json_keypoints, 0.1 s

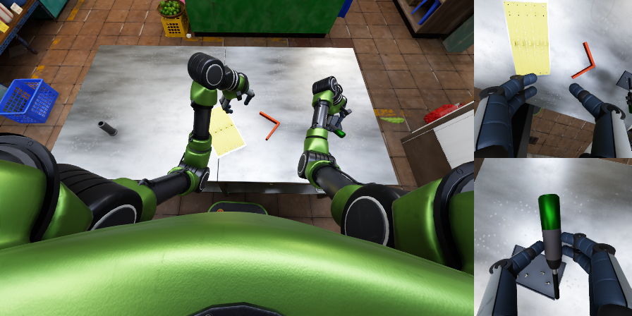R 563 -453 856, -41 -28 -87, -46 88 -7, 23, tips 0 -21 144, 12 19 145, -12 19 146. L 515 24 1047, 17 -6 -98, 38 -92 12, 50, tips 0 34 145, 12 -33 146, -12 -33 146. Base. Camera 90 2 1577, 36 2 -93, 6 -100 0
{"right": {"points": [613.1, -419.1, 959.7, 573.4, -472.0, 857.3, 553.4, -434.1, 854.5], "thumb": [0.0, -20.8, 144.0], "index": [11.5, 19.2, 145.3], "middle": [-11.5, 19.4, 145.6]}, "left": {"points": [493.6, 31.3, 1164.7, 527.7, -8.1, 1051.1, 501.4, 56.2, 1042.5], "thumb": [0.0, 34.3, 145.1], "index": [11.5, -32.7, 146.0], "middle": [-11.5, -32.8, 146.4]}, "base": [0.0, 0.0, 0.000]}

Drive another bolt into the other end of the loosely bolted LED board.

{"right": {"points": [606.1, -415.0, 966.6, 569.7, -452.4, 857.7, 556.8, -427.6, 857.0], "thumb": [0.0, -3.6, 137.5], "index": [11.5, 5.1, 140.1], "middle": [-11.5, 4.6, 139.7]}, "left": {"points": [543.7, 63.9, 1166.1, 583.4, 28.9, 1052.8, 546.2, 87.7, 1043.4], "thumb": [0.0, 34.6, 145.1], "index": [11.5, -33.0, 146.0], "middle": [-11.5, -32.6, 146.5]}}
